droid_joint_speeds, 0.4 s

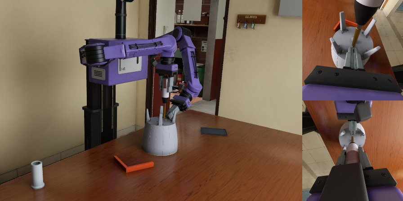R joints 99 41 93 105 58 119 113, 471 -126 301, 0 0 -100, 100 2 0, 36. L joints 118 -7 21 87 78 -54 58, 477 -93 160, -14 -81 -57, -98 17 0, 2. Torso joints 772. Base. Camera 1288 -1297 619, -59 77 -26, 79 62 4

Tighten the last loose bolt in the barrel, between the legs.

[-0.01, 0.00, 0.00, 0.01, -0.01, -0.01, 0.01, 0.74, 0.00, 0.00, 0.00, 0.00, 0.00, 0.00, 0.00, 0.94, 0.000, 0.000, 0.000, 0.000]
